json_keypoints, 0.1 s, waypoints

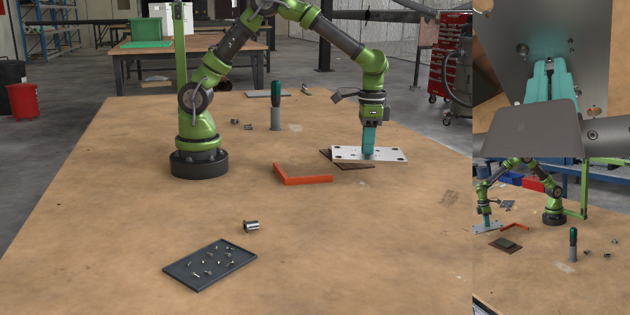R 433 -166 846, -1 0 -100, -32 -95 0, 7. Camera -70 -1216 1199, 14 94 -32, 99 -15 -2
{"arm": {"points": [433.5, -165.8, 965.7, 437.2, -153.0, 845.6, 428.4, -179.0, 845.7]}}

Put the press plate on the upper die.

{"arm": {"points": [435.9, -116.1, 969.8, 442.2, -107.7, 849.8, 429.5, -123.3, 849.7]}}
